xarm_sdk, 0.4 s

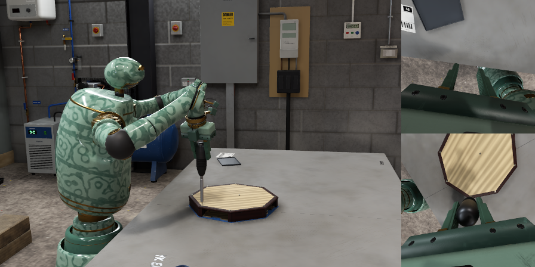R 461 -343 983, 13 24 -96, 87 -49 -1, 36. L 468 330 939, 0 0 -100, -34 -94 0, 40. Base. Camera 417 -1952 1373, 3 98 -19, 100 -3 -2
right.set_servo_cartesian([461.2, -343.2, 982.5, -179.4, -15.8, 60.2])
right.set_gripper_position(277)
left.set_servo_cartesian([468.2, 330.5, 939.4, 179.9, 0.1, -19.8])
left.set_gripper_position(310)
base.move(0.0, 0.0, 0.0)

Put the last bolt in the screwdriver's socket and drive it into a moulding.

right.set_servo_cartesian([460.6, -343.8, 980.3, -179.5, -15.8, 60.2])
right.set_gripper_position(200)
left.set_servo_cartesian([468.1, 330.8, 939.4, 179.8, 0.1, -19.8])
base.move(0.0, -0.1, 0.0)
